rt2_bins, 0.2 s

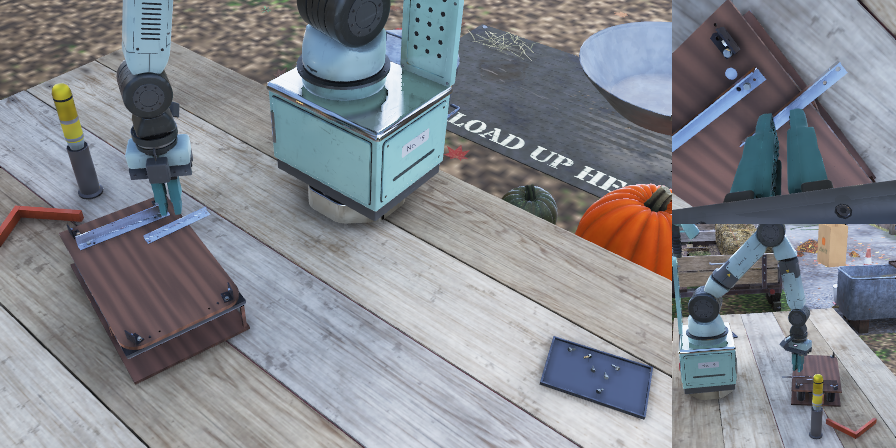R 344 -113 121, 0 1 -100, -75 67 1, 12. Camera 835 708 871, -56 -51 -66, -67 75 -1

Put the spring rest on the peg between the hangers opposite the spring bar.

0 128 128 126 126 130 69 223
